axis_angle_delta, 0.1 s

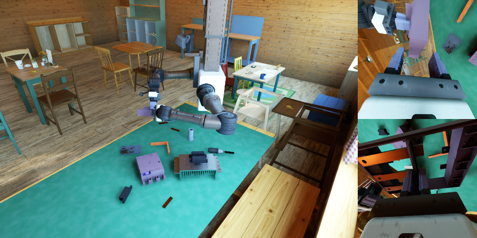R 404 227 313, 3 53 -85, -14 -84 -53, 11. L 359 394 364, 37 -80 -48, 4 53 -85, 58. Base. Camera 203 1525 1024, 2 -85 -53, -100 -2 0

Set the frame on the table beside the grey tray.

right position: 0.0 -1.5 2.7; rotation: 0.95 -0.29 -0.06 0.3; gripper: 0.1
left position: 0.0 0.0 0.0
base: 0.0 0.0 0.0
